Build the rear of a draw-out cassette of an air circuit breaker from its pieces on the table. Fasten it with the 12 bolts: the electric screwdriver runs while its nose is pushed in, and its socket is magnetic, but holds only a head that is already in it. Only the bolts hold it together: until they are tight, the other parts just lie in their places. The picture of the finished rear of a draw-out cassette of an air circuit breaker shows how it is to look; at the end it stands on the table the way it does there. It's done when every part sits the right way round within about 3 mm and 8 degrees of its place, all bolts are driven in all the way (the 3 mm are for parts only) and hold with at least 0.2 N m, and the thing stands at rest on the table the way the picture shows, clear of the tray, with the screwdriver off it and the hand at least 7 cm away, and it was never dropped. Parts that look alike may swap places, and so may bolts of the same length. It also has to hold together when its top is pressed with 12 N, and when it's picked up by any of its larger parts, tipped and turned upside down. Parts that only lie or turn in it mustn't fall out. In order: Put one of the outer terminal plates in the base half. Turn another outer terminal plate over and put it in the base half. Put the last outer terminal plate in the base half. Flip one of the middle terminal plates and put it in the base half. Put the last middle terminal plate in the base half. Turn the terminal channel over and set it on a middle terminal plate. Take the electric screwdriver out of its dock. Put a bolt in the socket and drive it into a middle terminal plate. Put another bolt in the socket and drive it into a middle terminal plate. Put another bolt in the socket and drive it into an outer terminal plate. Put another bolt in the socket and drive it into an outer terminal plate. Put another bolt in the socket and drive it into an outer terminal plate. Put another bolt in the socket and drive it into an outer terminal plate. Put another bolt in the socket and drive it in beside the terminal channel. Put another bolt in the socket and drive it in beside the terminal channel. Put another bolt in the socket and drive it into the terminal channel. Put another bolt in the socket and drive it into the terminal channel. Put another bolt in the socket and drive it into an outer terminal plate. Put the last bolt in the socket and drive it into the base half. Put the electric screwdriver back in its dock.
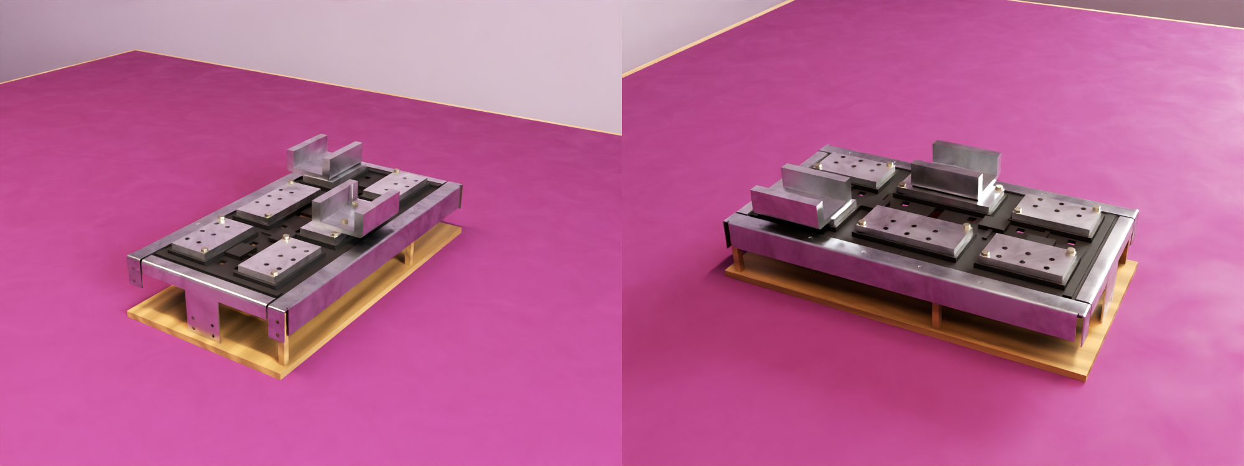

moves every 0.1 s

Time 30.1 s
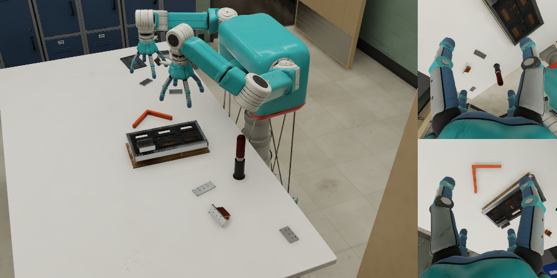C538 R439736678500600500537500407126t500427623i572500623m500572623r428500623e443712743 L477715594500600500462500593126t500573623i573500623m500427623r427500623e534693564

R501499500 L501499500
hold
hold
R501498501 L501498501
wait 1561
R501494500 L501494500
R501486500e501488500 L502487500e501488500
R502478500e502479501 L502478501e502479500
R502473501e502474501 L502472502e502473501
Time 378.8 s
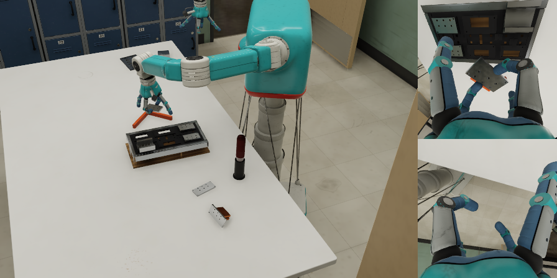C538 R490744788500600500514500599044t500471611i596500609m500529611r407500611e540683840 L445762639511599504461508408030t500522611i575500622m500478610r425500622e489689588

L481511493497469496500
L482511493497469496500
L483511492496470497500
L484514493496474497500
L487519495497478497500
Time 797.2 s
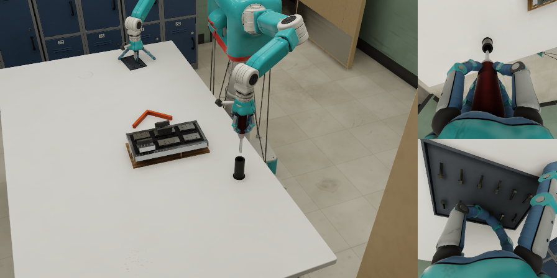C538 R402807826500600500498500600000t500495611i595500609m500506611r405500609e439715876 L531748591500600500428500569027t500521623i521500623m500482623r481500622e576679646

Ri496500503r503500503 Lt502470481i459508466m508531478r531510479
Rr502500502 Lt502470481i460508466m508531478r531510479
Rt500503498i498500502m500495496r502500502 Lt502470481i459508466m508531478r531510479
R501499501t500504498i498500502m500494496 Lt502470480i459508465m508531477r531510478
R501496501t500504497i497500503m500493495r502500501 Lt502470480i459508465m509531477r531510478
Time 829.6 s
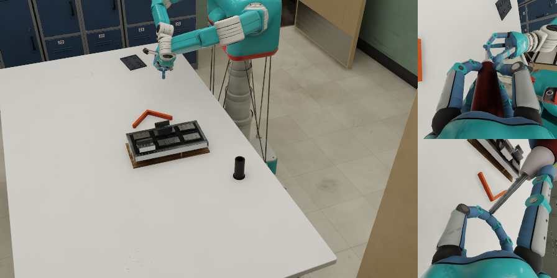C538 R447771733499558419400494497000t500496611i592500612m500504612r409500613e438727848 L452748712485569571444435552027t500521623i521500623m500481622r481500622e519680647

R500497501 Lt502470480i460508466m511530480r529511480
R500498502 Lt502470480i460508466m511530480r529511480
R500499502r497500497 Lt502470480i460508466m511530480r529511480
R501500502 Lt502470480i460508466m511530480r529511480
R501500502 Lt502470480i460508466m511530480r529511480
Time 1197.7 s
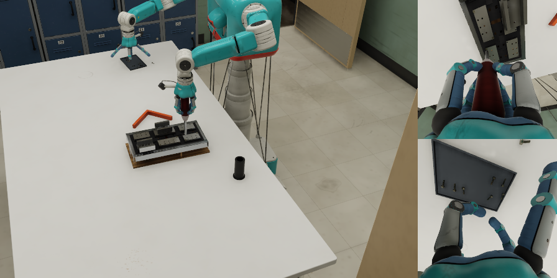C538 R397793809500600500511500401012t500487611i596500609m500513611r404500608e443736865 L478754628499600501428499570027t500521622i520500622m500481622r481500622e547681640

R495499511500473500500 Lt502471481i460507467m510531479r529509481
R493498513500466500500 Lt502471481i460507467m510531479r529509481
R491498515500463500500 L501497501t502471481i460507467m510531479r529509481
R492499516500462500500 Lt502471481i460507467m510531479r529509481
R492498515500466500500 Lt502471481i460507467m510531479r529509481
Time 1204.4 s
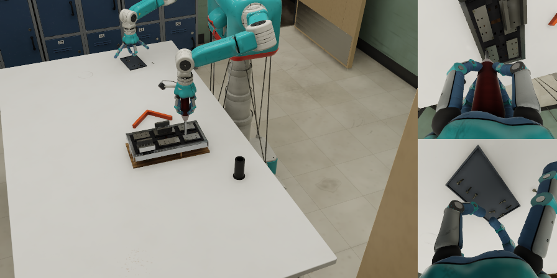C538 R399793817500600500550501414012t500487611i596500609m500513611r404500608e444733874 L478754628499600501428499570026t500521622i520500622m500481622r481500622e548681640

R520498494500535500500 Lt502471481i460507467m510531479r529509480
R514498495500526500500 Lt502471481i460507467m510531479r529509480
R509499496499517499500 Lt502471481i460507467m510531479r530509480
R505499498499509499500 Lt502471481i460507467m510531479r530509480
R502499500500503500500 Lt502471481i460507467m510531479r530509480
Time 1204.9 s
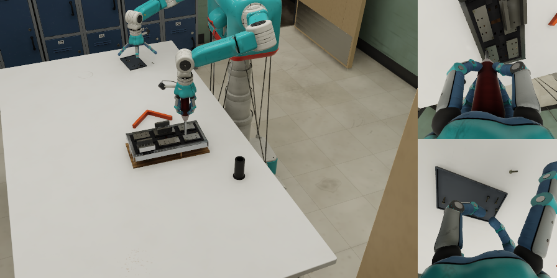C538 R406793814500600500510500400012t500487611i596500609m500513611r404500608e446737875 L478754628499600501428499570026t500521622i520500622m500481622r481500622e548681640

Lt502471481i460507467m510531479r530509480
Lt502471481i460507467m510531479r530509480
Lt502471481i460507467m510531479r530509480
Lt502471481i460507467m510531479r530509480
Lt502471481i460507467m510531479r530509480
Lt502471481i460507467m510531479r530509480
Lt502471481i460507467m510531479r530509480
Lt502471481i460507467m510531479r530509480
Lt502471481i460507467m510531479r530509480
Lt502471481i460507467m510531479r530509480
Lt502471481i460507467m510531479r530509480
Lt502471481i460507467m510531479r530509480
Lt502471481i460507467m510531479r530509480
Lt502471481i460507467m510531479r530509480
Lt502471481i460507467m510531479r530509480
Lt502471481i460507467m510531479r530509480
Lt502471481i460507467m510531479r530509480
Lt502471481i460507467m510531479r530509480
Lt502471481i460507467m510531479r530509480
Lt502471481i460507467m510531479r530509480
Lt502471481i460507467m510531479r530509480
Lt502471481i460507467m510531479r530509480
Lt502471481i460507467m510531479r530509480
Lt502471481i460507467m510531479r530509480
Lt502471481i460507467m510531479r530509480
Lt502471481i460507467m510531479r530509480
Lt502471481i460507467m510531479r530509480
Lt502471481i460507467m510531479r530509480
Lt502471481i460507467m510531479r530509480
Lt502471481i460507467m510531479r530509480
Lt502471481i460507467m510531479r530509480
Lt502471481i460507467m510531479r530509480
Lt502471481i460507467m510531479r530509480
Lt502471481i460507467m510531479r530509480
Lt502471481i460507467m510531479r530509480
Lt502471481i460507467m510531479r530509480
Lt502471481i460507467m510531479r530509480
Lt502471481i460507467m510531479r530509480
Lt502471481i460507467m510531479r530509480
Lt502471481i460507467m510531479r530509480
Lt502471481i460507467m510531479r530509480
Lt502471481i460507467m510531479r530509480
Lt502471481i460507467m510531479r530509480
Lt502471481i460507467m510531479r530509480
Lt502471481i460507467m510531479r530509480
Lt502471481i460507467m510531479r530509480
Lt502471481i460507467m510531479r530509480
Lt502471481i460507467m510531479r530509480
Lt502471481i460507467m510531479r530509480
Lt502471481i460507467m510531479r530509480
Lt502471481i460507467m510531479r530509480
Lt502471481i460507467m510531479r530509480
Lt502471481i460507467m510531479r530509480
R501501501 Lt502471481i460507467m510531479r530509480
R500505501 Lt502471481i460507467m510531479r530509480
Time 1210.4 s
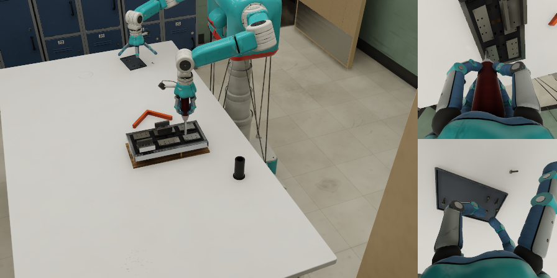C538 R406794814500600500509500400012t500487611i596500609m500513611r404500608e446737875 L478754628499600501428499570026t500521622i520500622m500481622r481500622e548681640

R500509501500501500500 Lt502471481i460507467m510531479r530509480
R500512501 Lt502471481i460507467m510531479r530509480
R501515501500501500500 Lt502471481i460507467m510531479r530509480
R501515500500502500500 Lt502471481i460507467m510531479r530509480
R501513500 Lt502471481i460507467m510531479r530509480
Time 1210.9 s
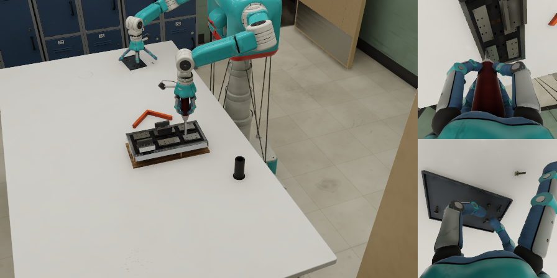C538 R406802814500600500507500400012t500487611i596500609m500513611r404500608e447740873 L478754628499600501428499570026t500521622i520500622m500481622r481500622e548681640

R501511500 Lt502471481i460507467m510531479r530509480
R501508500 Lt502471481i460507467m510531479r530509480
R500505501 Lt502471481i460507467m510531479r530509480
R500502501 Lt502471481i460507467m510531479r530509480
R501500500 Lt502471481i460507467m510531479r530509480
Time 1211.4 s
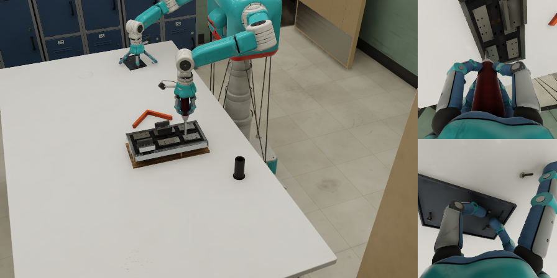C538 R406806814500600500507500400012t500487611i596500609m500513611r404500608e448742872 L478754628499600501428499570026t500521622i520500622m500481622r481500622e548681640

R501499500 Lt502471481i460507467m510531479r530509480
Lt502471481i460507467m510531479r530509480
Lt502471481i460507467m510531479r530509480
Lt502471481i460507467m510531479r530509480
Rm500501501 Lt502471481i460507467m510531479r530509480
Lt502471481i460507467m510531479r530509480
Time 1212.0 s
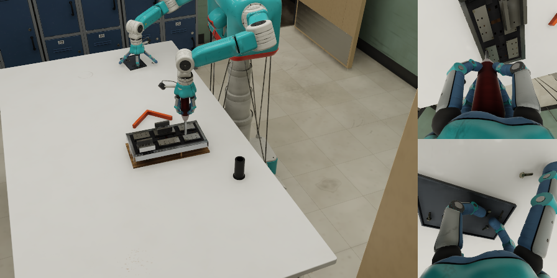C538 R406806814500600500507500400012t500487611i596500609m500512611r404500608e448742872 L478754628499600501428499570026t500521622i520500622m500481622r481500622e548681640

Rm500502501 Lt502471481i460507467m510531479r530509480
Lt502471481i460507467m510531479r530509480
R501500500 Lt502471481i460507467m510531479r530509480
Lt502471481i460507467m510531479r530509480
R501501500 Lt502471481i460507467m510531479r530509480
Lt502471481i460507467m510531479r530509480
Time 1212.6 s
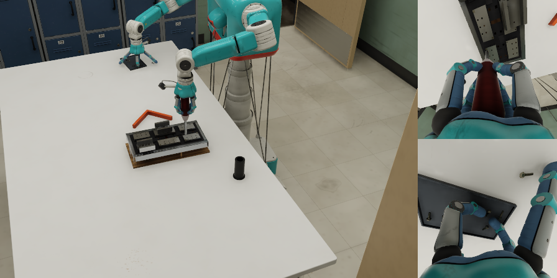C538 R406806814500600500507500400012t500487611i596500609m500512610r404500608e448742872 L478754628499600501428499570026t500521622i520500622m500481622r481500622e548681640

Lt502471481i460507467m510531479r530509480
Rm500503502 Lt502471481i460507467m510531479r530509480
Lt502471481i460507467m510531479r530509479
Lt502471481i460507467m510531479r530509479
Lt502471481i460507467m510531479r530509480
Rm500504503 Lt502471481i460507467m510531479r530509480
Lt502471481i460507467m510531479r530509479
Lt502471481i460507467m510531479r530509479
R501501500 Lt502471481i460507467m510531479r530509479
Lt502471481i460507467m510531479r530509479
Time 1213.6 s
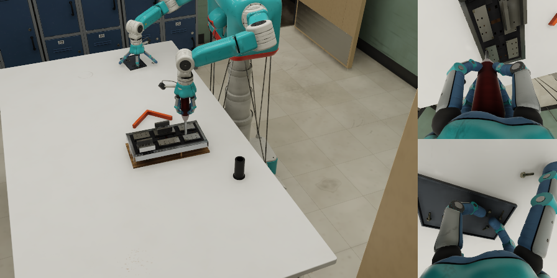C538 R406807814500600499507499400012t500487611i596500609m500512611r404500608e448742872 L478754628499600501428499570026t500521622i520500622m500481622r481500622e548681640

Rm500504503 Lt502471481i460507467m510531479r530509479
Lt502471481i460507467m510531479r530509479
Lt502471481i460507467m510531479r530509479
Lt502471481i460507467m510531479r530509479
Rm500505502 Lt502471481i460507467m510531479r530509479
Lt502471481i460507467m510531479r530509479
Lt502471481i460507467m510531479r530509479
Lt502471481i460507467m510531479r530509479
Rm500505503 Lt502471481i460507467m510531479r530509479
Lt502471481i460507467m510531479r530509479
Lt502471481i460507467m510531479r530509479
Lt502471481i460507467m510531479r530509479
Lt502471481i460507467m510531479r530509479
Lt502471481i460507467m510531479r530509479
Lt502471481i460507467m510531479r530509479
Lt502471481i460507467m510531479r530509479
Lt502471481i460507467m510531479r530509479
Lt502471481i460507467m510531479r530509479
Lt502471481i460507467m510531479r530509479
Rm500505503 Lt502471481i460507467m510531479r530509479
Lt502471481i460507467m510531479r530509479
Lt502471481i460507467m510531479r530509479
Lt502471481i460507467m510531479r530509479
Lt502471481i460507467m510531479r530509479
Lt502471481i460507467m510531479r530509479
Lt502471481i460507467m510531479r530509479
Lt502471481i460507467m510531479r530509479
Lt502471481i460507467m510531479r530509479
Lt502471481i460507467m510531479r530509479
Lt502471481i460507467m510531479r530509479
Lt502471481i460507467m510531479r530509479
Lt502471481i460507467m510531479r530509479
Lt502471481i460507467m510531479r530509479
Lt502471481i460507467m510531479r530509479
Lt502471481i460507467m510531479r530509479
Lt502471481i460507467m510531479r530509479
Lt502471481i460507467m510531479r530509479
Lt502471481i460507467m510531479r530509479
Lt502471481i460507467m510531479r530509479
R501499500 Lt502471481i460507467m510531479r530509479
R502497500 Lt502471481i460507467m510531479r530509479
R504497500m500505502 Lt502471481i460507467m510531479r530509479
R504498500 Lt502471481i460507467m510531479r530509479
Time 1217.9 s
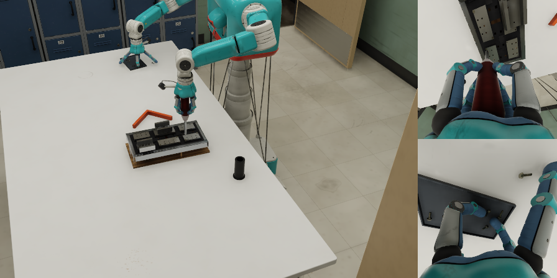C538 R406806814500600500507500400015t500487611i596500609m500516613r404500608e448742873 L478754628499600501428499570026t500521622i520500622m500481622r481500622e548681640

Rm500502500 Lt502471481i460507467m510531479r530509479
R501499501m500500499 Lt502471481i460507467m510531479r530509479
Rm500499499 Lt502471481i460507467m510531479r530509479
Rm500498499 Lt502471481i460507467m510531479r530509479
Rm500497499 Lt502471481i460507467m510531479r530509479
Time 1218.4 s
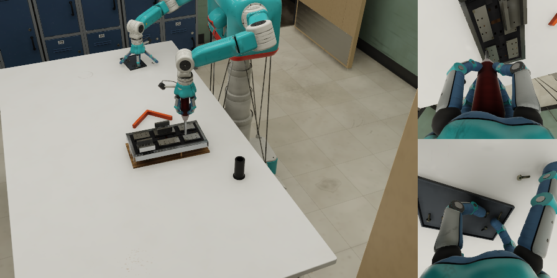C538 R407806815500600500507500400016t500487611i596500609m500517612r404500608e449742873 L478754628499600501428499570026t500521622i520500622m500481622r481500622e548681640

Rm500497499 Lt502471481i460507467m510531479r530509479
Lt502471481i460507467m510531479r530509479
Lt502471481i460507467m510531479r530509479
R501500500 Lt502471481i460507467m510531479r530509479
R501501500 Lt502471481i460507467m510531479r530509479
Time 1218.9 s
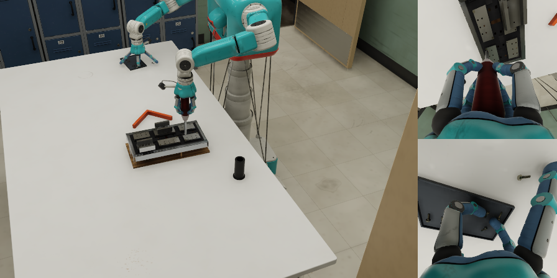C538 R407807814500600500507500400013t500487611i596500609m500514612r404500608e449742873 L478754628499600501428499570026t500521622i520500622m500481622r481500622e548681640

R501502500 Lt502471481i460507467m510531479r530509479
Lt502471481i460507467m510531479r530509479
Lt502471481i460507467m510531479r530508479
Lt502471481i460507467m510531479r530508479
Rt500499501m500500501 Lt502471481i460507467m510531479r530508479
Lt502471481i460507467m510531479r530508479
Lt502471481i460507467m510531479r530508479
Lt502471481i460507467m510531479r530508479
Rt500500501m500499501 Lt502471481i460507467m510531479r530508479
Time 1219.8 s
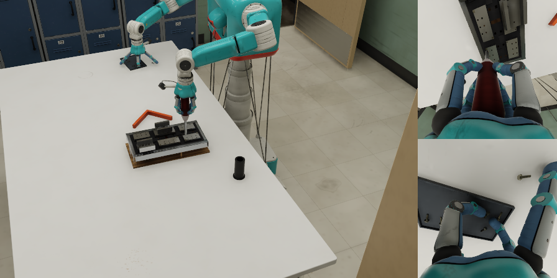C538 R407807814500600500507500400012t500487611i596500609m500513611r404500608e449742872 L478754628499600501428499570026t500521622i520500622m500481622r481500622e548681640

Rt500504500m500495500 Lt502471481i460507467m510531479r530508479
Lt502471481i460507467m510531479r530508479
R501501501t500505500m500495500 Lt502471481i460507467m510531479r530508479
Rt500504501m500496501 Lt502471481i460507467m510531479r530508479
Rt500504501m500496501 Lt502471481i460507467m510531479r530508479
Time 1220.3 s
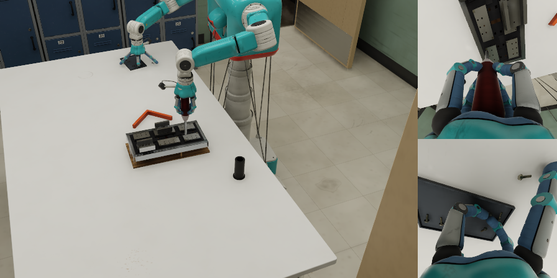C538 R407807814500600500507500400000t500493611i596500609m500506611r404500608e449742872 L478754628499600501428499570026t500521622i520500622m500481622r481500622e548681640

Rt500504501m500496501 Lt502471481i460507467m510531479r530508479
Rt500502498i499500501m500495497r501500501 Lt502471481i460507467m510531479r530508479
Ri498500502m500496496r503500503 Lt502471481i460507467m510531479r530508479
Ri496500503 Lt502471481i460507467m510531479r530508479
R501501502i498500502r504500503 Lt502471481i460507467m510531479r530508479
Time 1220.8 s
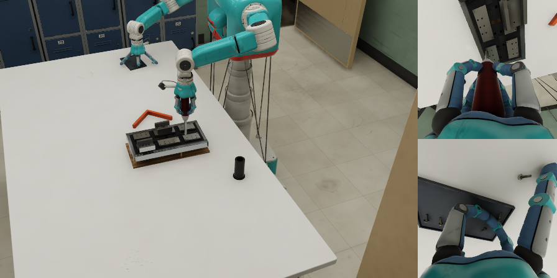C538 R407807814500600500507500400000t500494610i593500611m500506610r406500610e449743872 L478754628499600501428499570026t500521622i520500622m500481622r481500622e548681640

Ri498500501r502500502 Lt502471481i460507467m510531479r530508479
Ri498500501 Lt502471481i460507467m510531479r530508479
R501499502r501500501 Lt502471481i460507467m510531479r530508479
R501497502i499500501r501500500 Lt502471481i460507467m510531479r530508479
R501494501r500500499 Lt502471481i460507467m510531479r530508479
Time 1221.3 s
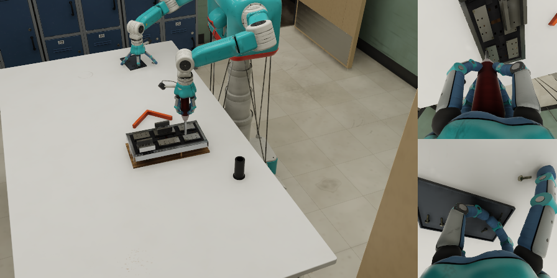C538 R407807815500600500507500400000t500494610i591500612m500505610r409500613e449742873 L478754628499600501428499570026t500521622i520500622m500481622r481500622e548681640

R500491500t500503498i499500501m500495497r501500500 Lt502471481i460507467m510531479r530508479
R500491500m500494496r502500502 Lt502471481i460507467m510531479r530508479
R500493500t500504497i498500502m500493495r501500501 Lt502471481i460507467m510531479r530508479
R501495500t500505497m500492495r502500502 Lt502471481i460507467m510531479r530508479
Ri497500502m500492494r503500502 Lt502471481i460507467m510531479r530508479
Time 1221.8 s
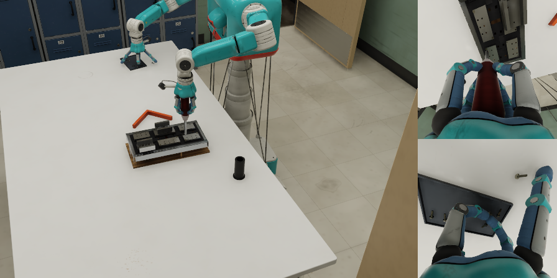C538 R407804814500600500507500400000t500494610i590500614m500505610r410500613e448741873 L478754628499600501428499570026t500521622i520500622m500481622r481500622e548681640

Rt500506496i501500499m500491493 Lt502471481i460507467m510531479r530508479
R500498501t500507495i501500499m500489492r503500502 Lt502471481i460507467m510531479r530508479
Ri499500500m500489491 Lt502471481i460507467m510531479r530508479
Rt500508494i497500502m500488490r502500501 Lt502471481i460507467m510531479r530508479
Ri496500502m500487489r502500501 Lt502471481i460507467m510531479r530508479
Ri497500502m500488490 Lt502471481i460507467m510531479r530508479
Rt500505497i499500501m500491494 Lt502471481i460507467m510531479r530508479
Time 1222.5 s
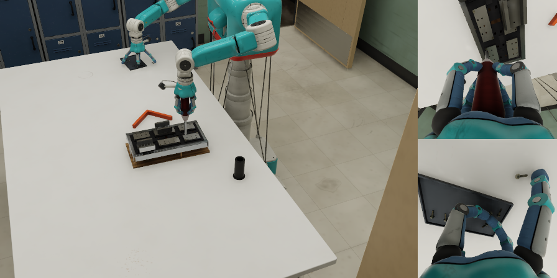C538 R406804815500600500507500400000t500495610i586500616m500505611r414500616e448741873 L478754628499600501428499570026t500521622i520500622m500481622r481500622e548681640

Rt500502498i501500499m500495496r498500499 Lt502471481i460507467m510531479r530508479
Ri503500498r497500498 Lt502471481i460507467m510531479r530508479
Rt500503498i503500498m500494496r496500498 Lt502471481i460507467m510531479r530508479
Rt500504497m500494495 Lt502471481i460507467m510531479r530508479
Rm500493495 Lt502471481i460507467m510531479r530508479
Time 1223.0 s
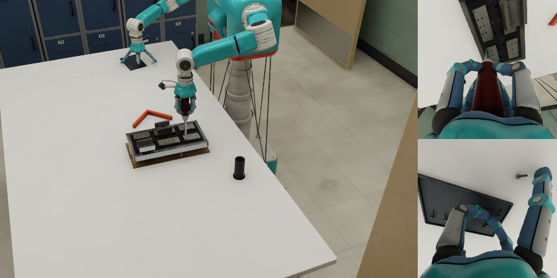C538 R406804815500600500507500400000t500495611i589500614m500505611r410500614e448741873 L478754628499600501428499570026t500521622i520500622m500481622r481500622e548681640

Rt500505497m500492494r499500499 Lt502471481i460507467m510531479r530508479
Rt500505496m500491493 Lt502471481i460507467m510531479r530508479
Rt500506496i499500501 Lt502471481i460507467m510531479r530508479
Rt500506495i498500501m500490491 Lt502471481i460507467m510531479r530508479
Rt500507495m500489491 Lt502471481i460507467m510531479r530508479
Rt500507494i498500501m500488490 Lt502471481i460507467m510531479r530508479
Ri499500501m500487489 Lt502471481i460507467m510531479r530508479
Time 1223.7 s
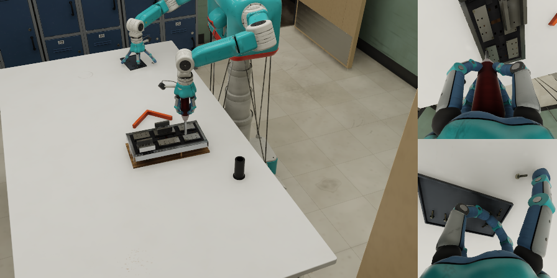C538 R406804815500600500507500400000t500495611i587500615m500505611r412500615e448741873 L478754628499600501428499570026t500521622i520500622m500481622r481500622e548681640

Rt500508493i499500501m500486488r498500498 Lt502471481i460507467m510531479r530508479
Ri498500501 Lt502471481i460507467m510531479r530508479
Rt500506496i499500501m500490492 Lt502471481i460507467m510531479r530508479
Rt500503498i501500499m500494496r496500497 Lt502471481i460507467m510531479r530508479
Ri503500498r495500496 Lt502471481i460507467m510531479r530508479
Ri503500498r494500496 Lt502471481i460507467m510531479r530508479
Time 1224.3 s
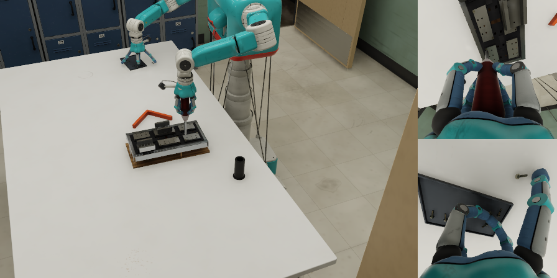C538 R406804815500600500507500400000t500495611i587500615m500505611r412500615e448741873 L478754628499600501428499570026t500521622i520500622m500481622r481500622e548681640

Ri503500498 Lt502471481i460507467m510531479r530508479
Ri503500498m500495496 Lt502471481i460507467m510531479r530508479
Lt502471481i460507467m510531479r530508479
Lt502471481i460507467m510531479r530508479
Lt502471481i460507467m510531479r530508479
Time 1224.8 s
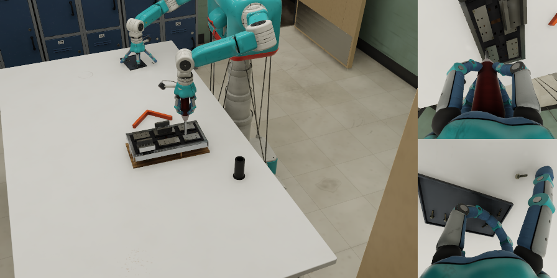C538 R406804815500600500507500400000t500495610i590500613m500505611r408500612e448741873 L478754628499600501428499570026t500521622i520500622m500481622r481500622e548681640

Rr501500500 Lt502471481i460507467m510531479r530508479
Lt502471481i460507467m510531479r530508479
Rr501500501 Lt502471481i460507467m510531479r530508479
Rm500495496 Lt502471481i460507467m510531479r530508479
Lt502471481i460507467m510531479r530508479
Lt502471481i460507467m510531479r530508479
Rr499500499 Lt502471481i460507467m510531479r530508479
Rr498500498 Lt502471481i460507467m510531479r530508479
Lt502471481i460507467m510531479r530508479
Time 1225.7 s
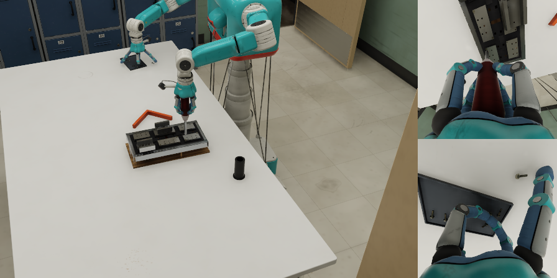C538 R406804815500600500507500400000t500496610i590500613m500504610r408500612e448741873 L478754628499600501428499570026t500521622i520500622m500481622r481500622e548681640

Rr501500500 Lt502471481i460507467m510531479r530508479
Lt502471481i460507467m510531479r530508479
Lt502471481i460507467m510531479r530508479
Lt502471481i460507467m510531479r530508479
Lt502471481i460507467m510531479r530508479
Rm500495497 Lt502471481i460507467m510531479r530508479
Lt502471481i460507467m510531479r530508479
Lt502471481i460507467m510531479r530508479
Lt502471481i460507467m510531479r530508479
Rt500503498 Lt502471481i460507467m510531479r530508479
Lt502471481i460507467m510531479r530508479
Lt502471481i460507467m510531479r530508479
Lt502471481i460507467m510531479r530508479
Lt502471481i460507467m510531479r530508479
Lt502471481i460507467m510531479r530508479
Lt502471481i460507467m510531479r530508479
Lt502471481i460507467m510531479r530508479
Rm500494496 Lt502471481i460507467m510531479r530508479
Rt500504497m500494495r500500501 Lt502471481i460507467m510531479r530508479
Rt500505497i499500501m500493495 Lt502471481i460507467m510531479r530508479
Rt500505496m500492494r502500502 Lt502471481i460507467m510531479r530508479
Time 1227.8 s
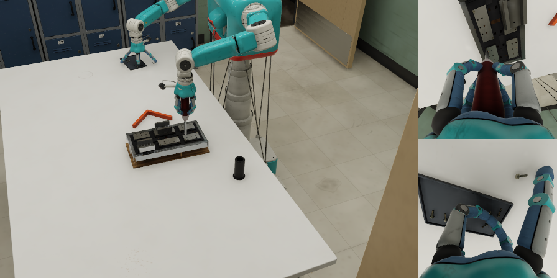C538 R406804815500600500507500400000t500496611i590500613m500504611r408500612e448741873 L478754628499600501428499570026t500521622i520500622m500481622r481500622e548681640

Rt500506496i498500501m500491493r501500501 Lt502471481i460507467m510531479r530508479
Rt500503497i499500500m500495496r499500499 Lt502471481i460507467m510531479r530508479
Lt502471481i460507467m510531479r530508479
Ri502500499r498500499 Lt502471481i460507467m510531479r530508479
Rt500504497m500494495 Lt502471481i460507467m510531479r530508479
Rm500493495 Lt502471481i460507467m510531479r530508479
